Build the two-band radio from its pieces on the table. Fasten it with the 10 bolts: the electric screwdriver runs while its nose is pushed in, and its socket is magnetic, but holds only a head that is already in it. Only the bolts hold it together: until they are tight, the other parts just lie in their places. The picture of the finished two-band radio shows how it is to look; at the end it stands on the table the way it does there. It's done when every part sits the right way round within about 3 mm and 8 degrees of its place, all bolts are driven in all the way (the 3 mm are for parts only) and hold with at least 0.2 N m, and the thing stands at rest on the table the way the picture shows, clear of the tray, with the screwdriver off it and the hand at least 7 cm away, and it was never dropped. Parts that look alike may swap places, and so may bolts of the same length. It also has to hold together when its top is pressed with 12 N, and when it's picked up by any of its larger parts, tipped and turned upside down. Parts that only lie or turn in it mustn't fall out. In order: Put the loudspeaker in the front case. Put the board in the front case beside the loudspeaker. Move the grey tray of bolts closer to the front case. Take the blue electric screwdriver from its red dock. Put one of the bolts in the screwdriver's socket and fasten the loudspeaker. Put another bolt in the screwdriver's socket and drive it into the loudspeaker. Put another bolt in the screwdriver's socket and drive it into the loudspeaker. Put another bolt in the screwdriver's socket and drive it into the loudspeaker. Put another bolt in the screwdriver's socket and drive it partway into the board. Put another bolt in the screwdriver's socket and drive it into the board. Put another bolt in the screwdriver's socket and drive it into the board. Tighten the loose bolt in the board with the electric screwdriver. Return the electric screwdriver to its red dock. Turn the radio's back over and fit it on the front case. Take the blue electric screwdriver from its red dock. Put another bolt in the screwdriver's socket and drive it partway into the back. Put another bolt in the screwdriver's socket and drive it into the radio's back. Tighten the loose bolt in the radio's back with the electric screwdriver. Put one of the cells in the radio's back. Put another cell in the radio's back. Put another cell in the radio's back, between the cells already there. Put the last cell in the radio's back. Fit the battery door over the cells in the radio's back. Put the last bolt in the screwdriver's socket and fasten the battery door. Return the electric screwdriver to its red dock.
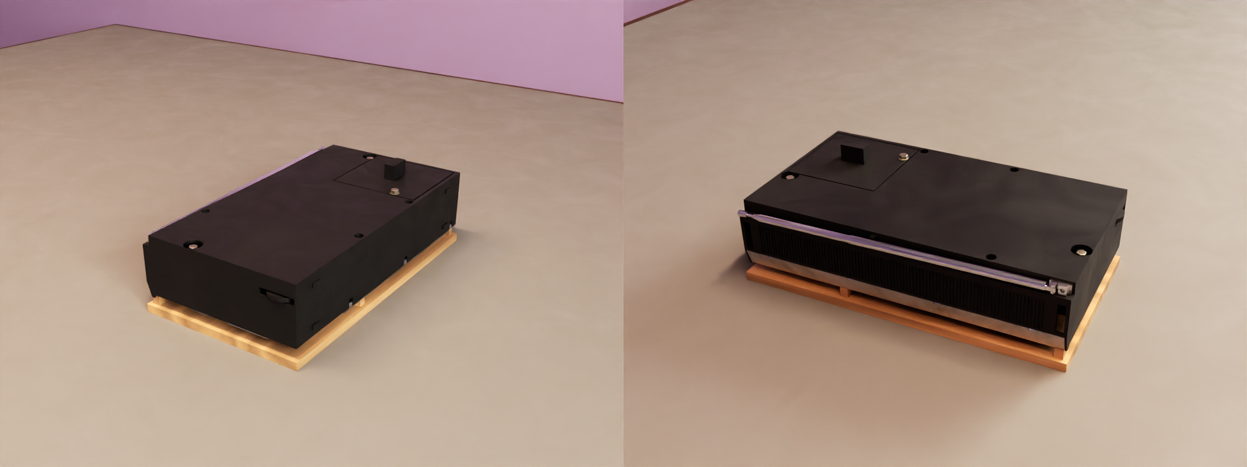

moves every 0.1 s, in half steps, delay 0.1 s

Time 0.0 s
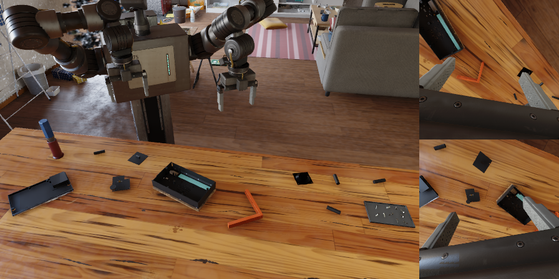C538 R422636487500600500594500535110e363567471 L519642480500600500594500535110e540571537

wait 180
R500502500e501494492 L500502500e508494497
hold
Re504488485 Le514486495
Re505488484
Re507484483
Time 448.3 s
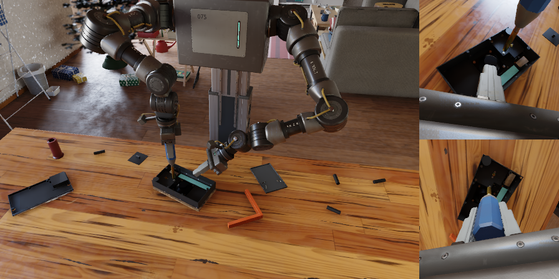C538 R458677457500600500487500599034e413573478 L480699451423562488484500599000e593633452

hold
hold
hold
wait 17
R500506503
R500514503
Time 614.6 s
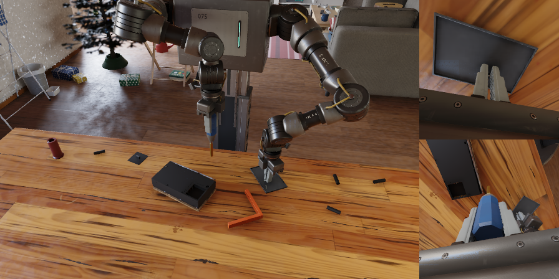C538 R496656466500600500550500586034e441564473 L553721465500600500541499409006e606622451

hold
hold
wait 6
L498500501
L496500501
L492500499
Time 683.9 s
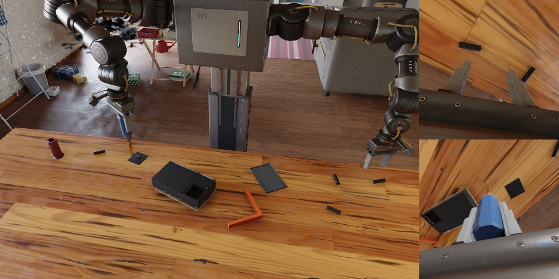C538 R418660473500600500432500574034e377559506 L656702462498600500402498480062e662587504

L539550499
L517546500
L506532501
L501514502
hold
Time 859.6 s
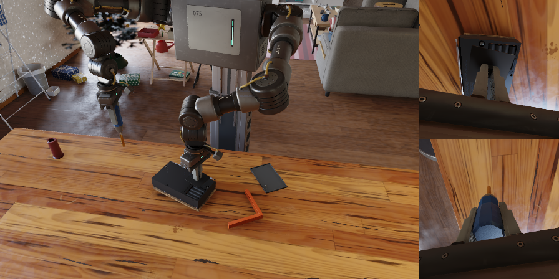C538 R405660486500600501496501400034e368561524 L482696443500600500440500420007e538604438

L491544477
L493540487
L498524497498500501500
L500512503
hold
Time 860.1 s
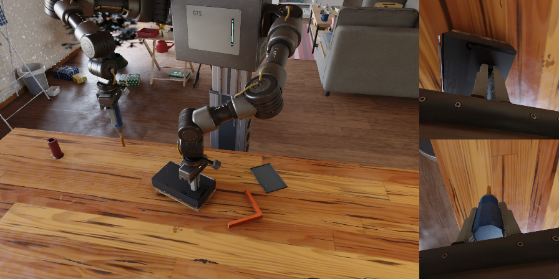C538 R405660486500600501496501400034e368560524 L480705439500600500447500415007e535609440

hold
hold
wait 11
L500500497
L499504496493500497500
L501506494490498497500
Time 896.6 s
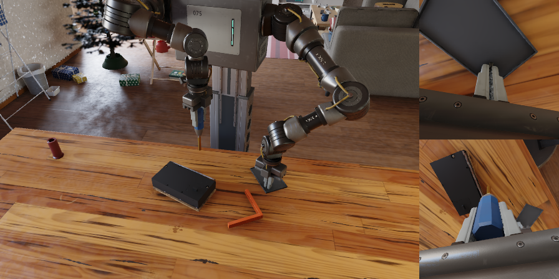C538 R485656475500600500560500580034e430563484 L552722456500600500577500436003e603618447

hold
hold
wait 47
R500496500 L500496500
R501494502 L500484500
L495464496e499474488
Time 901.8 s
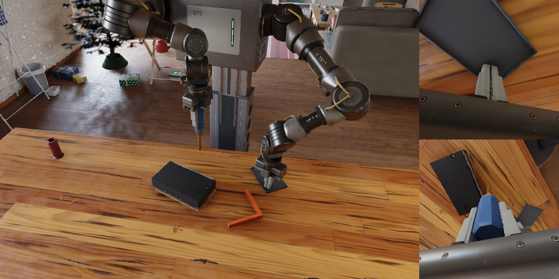C538 R485656475500600500560500580034e430563484 L552721456500600500577500436002e603617447

L489438491
R501496502 L474426482500512503500
L456428470497534512500
L440440462495556521500
L431450456492568526500
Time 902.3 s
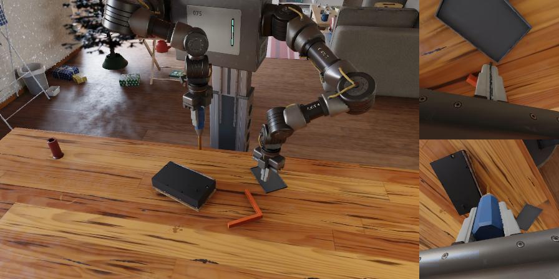C538 R485656475500600500560500580034e430562484 L545706452494600499567503426002e603609444

L427454454487572527500
L427454454483572527500e504476495
R498498501 L425452455480572527500
L426452460477570526500
L426450462474570526500
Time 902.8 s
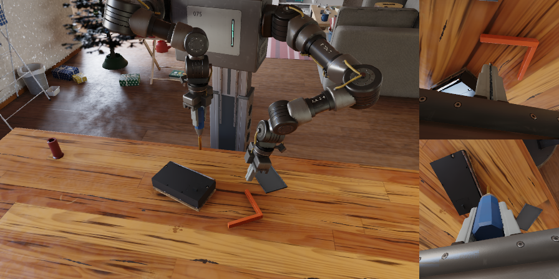C538 R485656475500600500560500580034e430563484 L527695440471596497511501401002e604603442

L431452466472568526500
L434454471470568527500e499488498
L438456476467568526500
L440458482464568526500
L443462487462566525500
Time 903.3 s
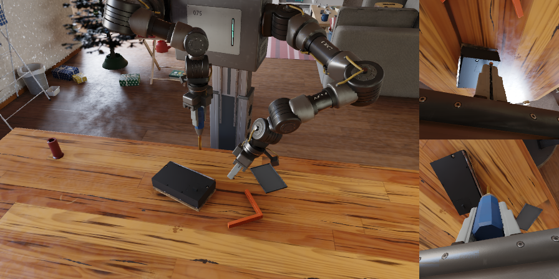C538 R485656475500600500560500580034e430562484 L510683433449586498456472414002e603600441

L449466490459562525500
L452470495457562526500
L458476501457560526500e500504500
L465482506454558526500
L469488512453558527500
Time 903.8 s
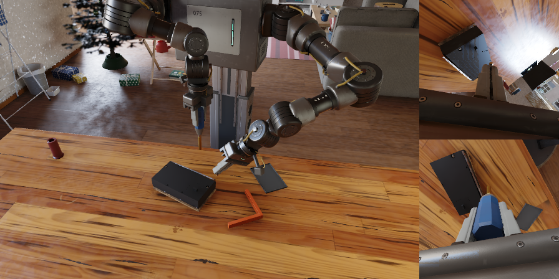C538 R485656475500600500560500580034e430562484 L498676431431573502432437463002e603601441

L471494518451556528500
L474500522450554529500
L478508528448552530500
L482514533446550532500
L488520538446546532500e500532510
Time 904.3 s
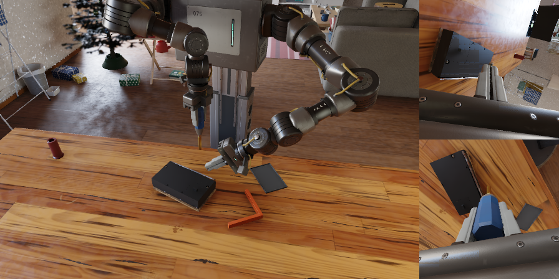C538 R485656475500600500560500580034e430562484 L492676436418557510447419525002e603606443

L493526545443544534500
L498530551441540535500
L504536559439536535500
L510540565439534535500
L515544571437530536500
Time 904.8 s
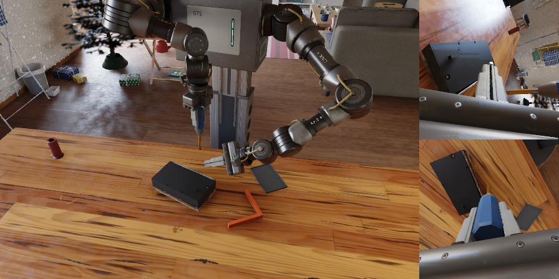C538 R485656475500600500560500580034e430562484 L491683449409539517487436576002e604616446

L520544572437526536500e504552529
L523544572437522536500
L521540569439518535500
L510534565448514528500
L490522557462508520500
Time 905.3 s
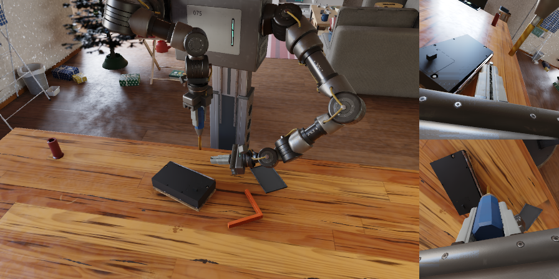C538 R485656475500600500560500580034e430562484 L496694467404519521519489598002e605631455

L471510546477504512500
L455500533489502505500
L448492520
L455490513e466508487
L470492507
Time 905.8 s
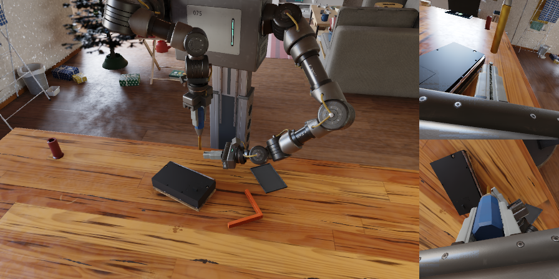C538 R485656475500600500560500580034e430562484 L487695475404516521521500598002e599637456

hold
hold
hold
hold
hold
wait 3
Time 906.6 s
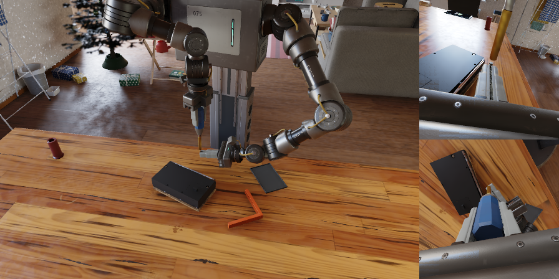C538 R485656475500600500560500580034e430562484 L485694475404516521521500598002e596637455

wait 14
R500500500
R500504500
R502506499
R501506502
R501504502
R498500501
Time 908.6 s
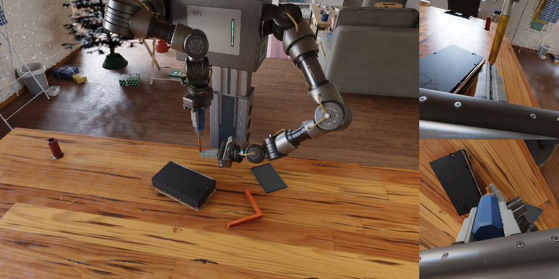C538 R485657475500600500560500580034e431564484 L484694475404516521521500598002e596637455

R499498498500498500500
R500498497500490500500
R503500500500480500500
R504500502500476500500e506492501
R502500503500474500500
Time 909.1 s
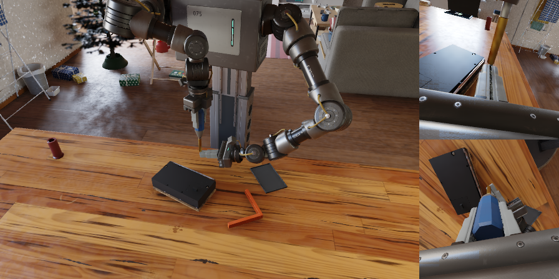C538 R485658475500600500555500584034e431564484 L485694475404516521521500598002e596637455

R500500503500474500500
R497500502500476500500
R497500502500476500500
R500500500500476500500
R501500502500474500500
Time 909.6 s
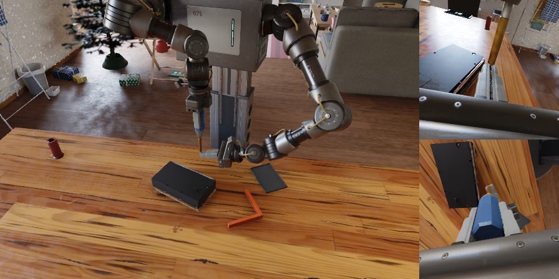C538 R485658475500600500535500593034e431562484 L484694475404517521521500598002e596637455

R504500502500474500500
R502500503499476498500
R500500503500476500500
R498498501499474498500
R498498501500474500500e501490502
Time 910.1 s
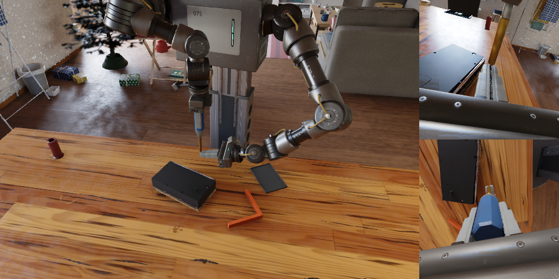C538 R485658475500600500515500599034e432562484 L485694475404517521521500598002e596637455

R500498500500478500500
R503500500500482500500
hold
hold
R500498500
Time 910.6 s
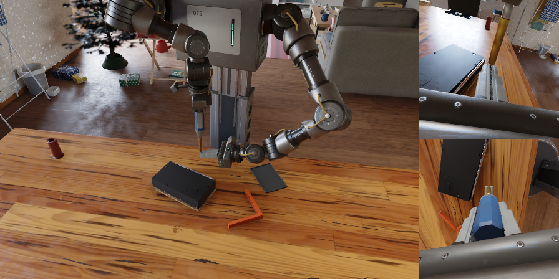C538 R486658475499600500497500600034e433560484 L485694475404517521521500598002e596637455

hold
hold
R501500502500492497500
R501500502500482497500
R501500502500476500500
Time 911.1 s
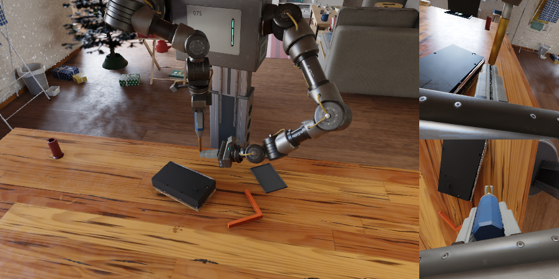C538 R485658475500600500496500600034e432560484 L485694475404517521521500598002e596637455

R500500500500476500500
R500500500500476500500
R500498500499476498500
R500498500499474498500
R500500500499474498500e501492502
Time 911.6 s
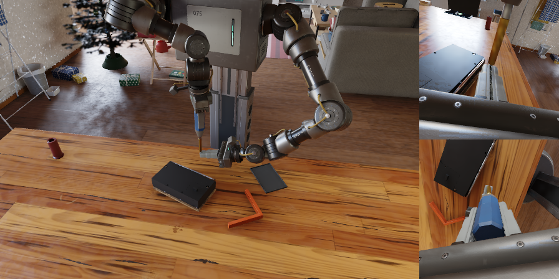C538 R485658475500600500475500597034e433559485 L485694475404517521521500598002e596637455

R501500502499476498500
R501498502500476500500
R501498502500474500500
R498498501500474497500
R498496501500476497500
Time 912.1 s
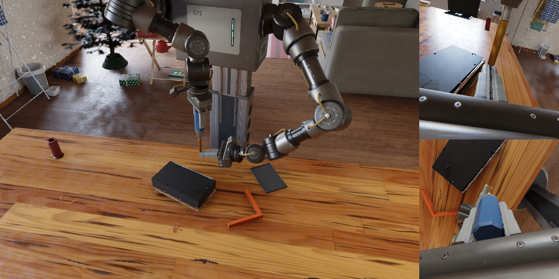C538 R485658476499600500452500588034e433558485 L485694475404516521521500598002e596637455

R498496501499480498500
R501496502500486500500
hold
hold
hold
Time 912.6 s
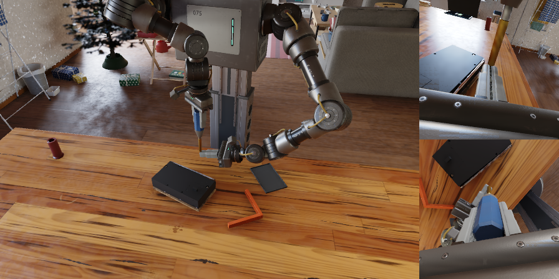C538 R485658476500600500442500581034e433557485 L485694475404516521521500598001e596637455

hold
hold
hold
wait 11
L498500501500500500514
L498500501500500500509
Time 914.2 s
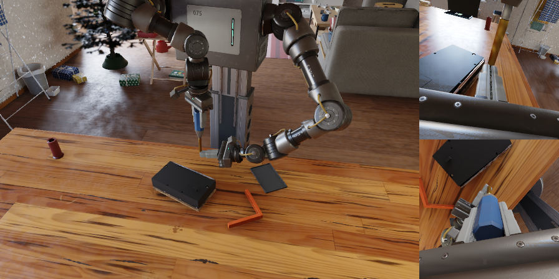C538 R485658476500600500442500581034e433557485 L485694475404516521521500598001e596637455

hold
hold
L501500502
L509498499
L521494495
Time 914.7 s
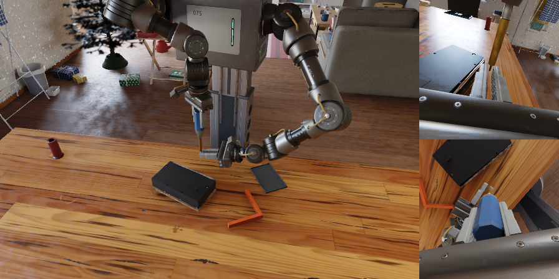C538 R485658476500600500442500581034e433557485 L485694476404516521521500598010e596637455

L543490484
R500496500 L554488473499498498496
R500486500 L523496454497488482500
R498472497 L474506437497476465496
R487462472 L439512430497470455497
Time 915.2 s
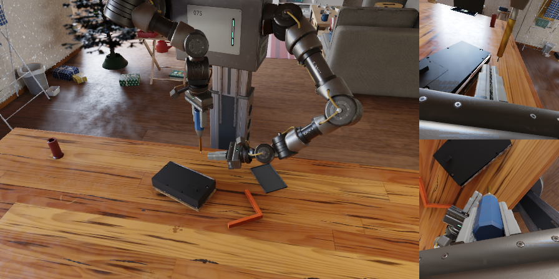C538 R486656476500600500442500581034e433557485 L492693468404523516516499599002e603631455

R474462440 L434514437498470457500
R465472411e493482507 L449510453498476467500e446484467
R463488398 L469506468498484480500
R464498390 L489504485497492490500
R466504391
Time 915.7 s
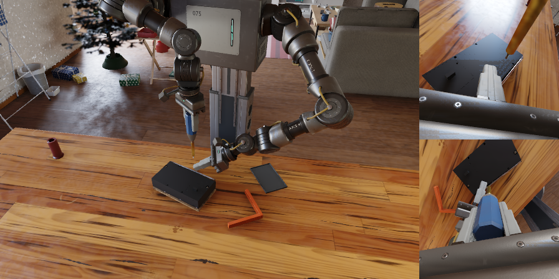C538 R478651457501600501442500581034e431553487 L479695456413549496496500600000e592627447

R470526411
R476554433 L498500501
R485580462
R492586486
R499572498
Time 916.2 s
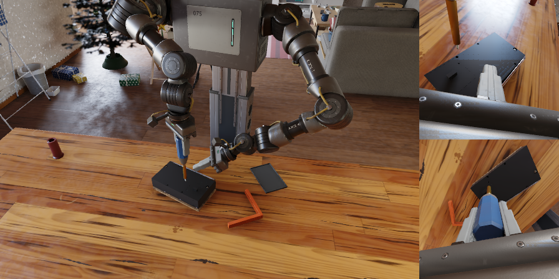C538 R472665440501600501442500581034e436566483 L479696456414550496495500600000e591627447

R504548502e503546493
R504524502
hold
L500498500
hold
hold
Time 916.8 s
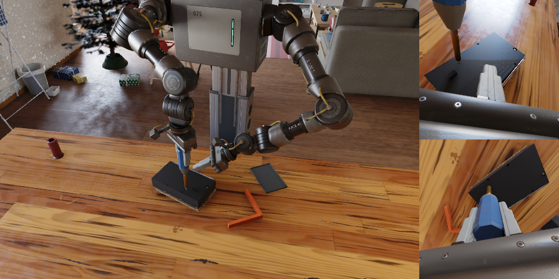C538 R472671440500600500442500581034e437573482 L479695456414550496495500600000e592627446

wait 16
R500498500
R499500498
R499502498
hold
R501500502
R502498503
R501498504
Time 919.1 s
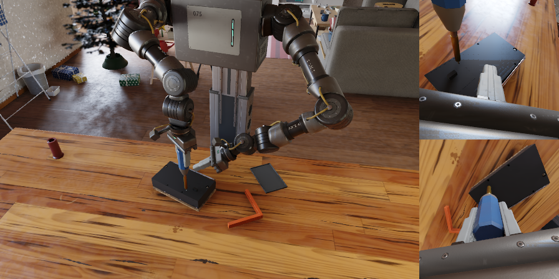C538 R472672439500600500442500581034e437573482 L479695456414550496495500600000e592627446

R498498501
R499498498
hold
R503498500
R502498503
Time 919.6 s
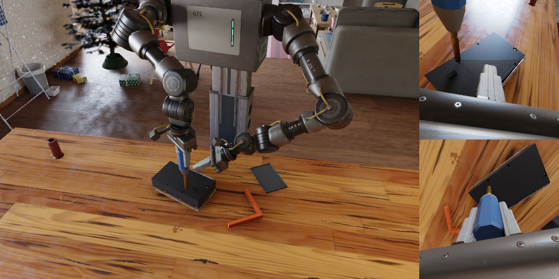C538 R472672439500600500442500581034e437573482 L479695456414550496495500600000e592627446

R498498504
hold
R496498498
hold
R502500499
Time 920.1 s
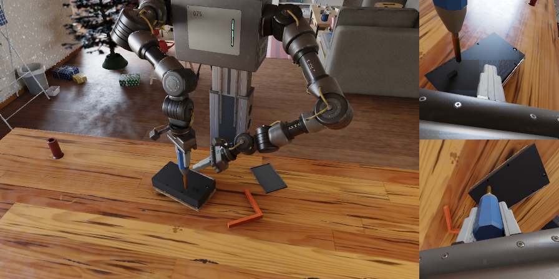C538 R472672440501600500442500581034e436574482 L479695456414550496495500600000e592627446

hold
hold
hold
hold
hold
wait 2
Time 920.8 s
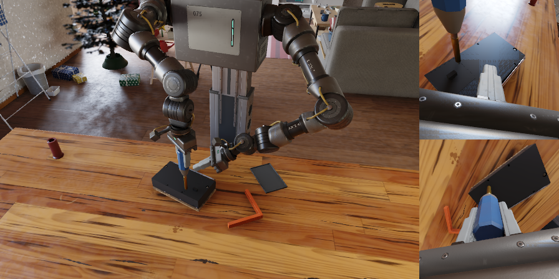C538 R472673439500600500442500581034e437574482 L479695456414550496495500600000e592627446

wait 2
R501496502
hold
R498498501
R497500500
R499500498
R502500499
R501500502
R500506503
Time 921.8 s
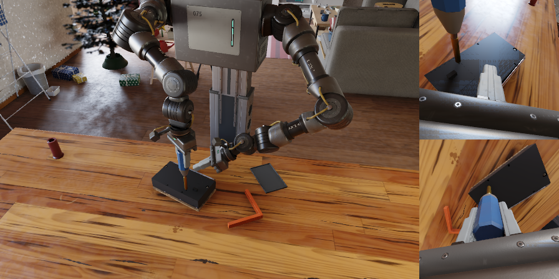C538 R472673439500600501442500581034e437574481 L479695456414550496495500600000e592627446

R500512503
R500514503
R501514502
Re497520500
R500510500
